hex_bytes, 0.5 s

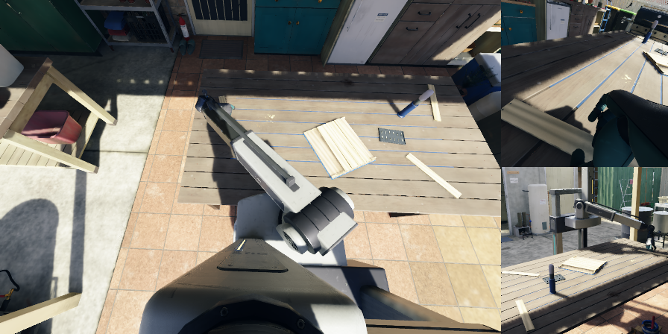R -160 858 710, -15 92 36, 97 7 22, 25, tips 17 18 106, 16 79 105, 7 37 87, -9 32 78, -18 32 70. Base. Camera 884, 0 93 36, 100 0 0

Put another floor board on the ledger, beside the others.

7AD8048CB800800800BC0800800800800800800800800800800800800800800800800800800
